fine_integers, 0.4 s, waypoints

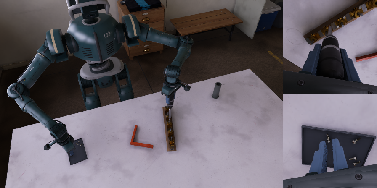R 481 -288 37, 0 1 -100, -89 -46 -1, 12. L 442 311 211, -3 -1 -100, 50 -87 0, 33. Base. Camera 1198 -37 1123, -67 17 -72, 29 96 -5
48063,-28774,3714,-26798,16251,12,1175,44237,31074,21110,30297,8149,-432,3308,0,0,0

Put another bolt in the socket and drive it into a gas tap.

48027,-28778,3715,-26797,16249,12,1175,44236,31074,20710,30298,8149,-423,0,0,25,0
